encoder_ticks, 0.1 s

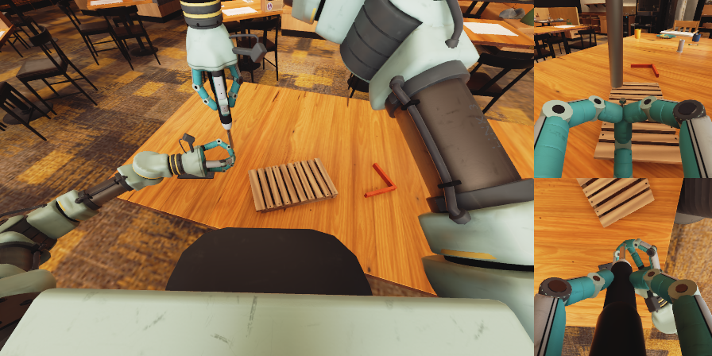R joints 111 -7 -82 66 -120 129 73, 475 113 360, 2 0 -100, -73 68 -1, 22, tips 0 -20 146, 14 8 146, -18 11 146. L joints 37 57 -53 111 -47 32 -149, 474 110 189, 30 -95 -10, -81 -31 50, 0, tips 0 7 132, 7 -4 132, -7 -4 132. Torso joints 332. Base. Camera 99 5 597, 58 1 -81, 2 -100 0
3309,1971,1116,2801,680,3512,2878,22,0,-20,146,14,8,146,-18,11,146,2464,2699,1443,3315,1511,2410,353,0,0,7,132,7,-4,132,-7,-4,132,332,0,0,2048

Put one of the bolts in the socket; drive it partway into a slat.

3310,1971,1116,2801,680,3513,2877,8,0,0,135,-10,-6,129,7,-6,129,2464,2699,1443,3315,1510,2410,354,0,0,4,130,3,-2,129,-3,-1,129,332,0,0,2048
